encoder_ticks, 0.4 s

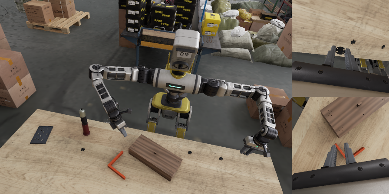R joints 112 68 -115 112 -68 69 -99, 399 -243 185, 0 35 -93, 69 67 26, 21. L joints 86 98 -93 103 -80 84 6, 308 476 135, -3 -19 -98, 5 -98 19, 26. Torso joints 382. Base. Camera 1078 -28 1077, -75 -12 -65, -21 97 7
3321,2823,736,3318,1272,2837,923,21,3023,3164,989,3218,1138,3001,2117,26,382,0,0,2048

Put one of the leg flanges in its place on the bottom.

3264,2837,771,3307,1410,2744,961,21,3045,3116,1050,3236,1313,3062,2177,23,382,0,0,2048
